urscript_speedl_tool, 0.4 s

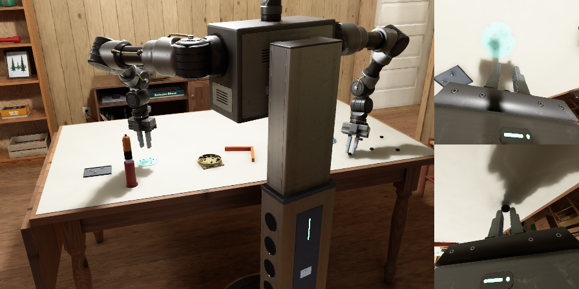R 563 721 1584, -28 86 -42, 83 0 -56, 15. L -323 650 1547, 5 100 1, 91 -4 -42, 26. Base. Camera 1509, -1 39 92, 100 3 0

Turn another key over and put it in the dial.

speedl(in_tool([-0.090, -0.137, -0.066, 0.30, -0.04, -0.73]), a=5) # right
rq_move(227) # right
speedl(in_tool([0.073, 0.164, -0.032, -0.68, 0.40, -0.32]), a=5) # left
rq_move(194) # left
set_base([0.000, 0.000, 0.000])
